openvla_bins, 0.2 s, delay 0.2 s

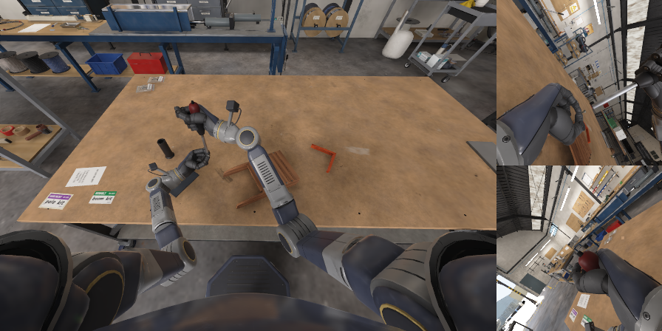R -224 -140 497, -97 18 -15, -23 -83 51, 0, tips 34 66 101, 20 39 67, 5 38 67, -9 33 63, -22 31 60. L -152 -35 672, 98 -11 -16, 0 82 -58, 0, tips 17 -41 106, 19 -53 108, 7 -45 63, -10 -43 56, -22 -42 51. Base. Head 0 55. Camera 699, 0 -57 -82

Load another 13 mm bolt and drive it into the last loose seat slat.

129 130 131 128 128 128 0 128 128 128 128 128 128 128 127 128 128 128 128 128 128 128 128 128 128 128 128 128 0 128 128 128 128 128 128 128 128 128 128 128 128 128 128 128 128 128 128 128 128
